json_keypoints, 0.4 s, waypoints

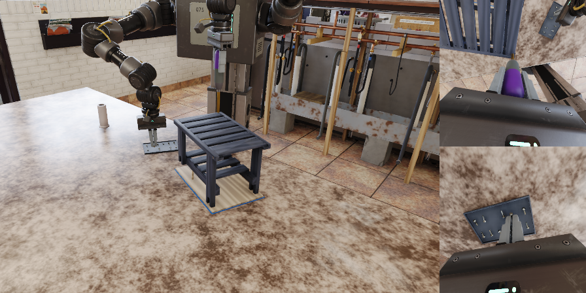R 418 -144 29, 1 4 -100, 58 -82 -3, 2. L 405 126 366, 0 -1 -100, -71 -71 0, 32. Base. Camera 1478 517 624, -85 -30 -44, -35 94 3
{"right": {"points": [417.4, -148.7, 148.9, 411.8, -134.9, 29.3, 424.4, -152.8, 28.7]}, "left": {"points": [404.8, 127.2, 485.8, 386.2, 108.0, 365.9, 423.4, 145.0, 365.8]}, "base": [0.0, 0.0, 0.000]}

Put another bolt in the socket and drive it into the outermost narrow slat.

{"right": {"points": [391.9, -164.1, 191.8, 393.1, -104.0, 87.5, 408.3, -116.1, 82.6]}, "left": {"points": [405.0, 127.6, 479.7, 398.2, 119.6, 359.8, 412.4, 133.7, 359.7]}}
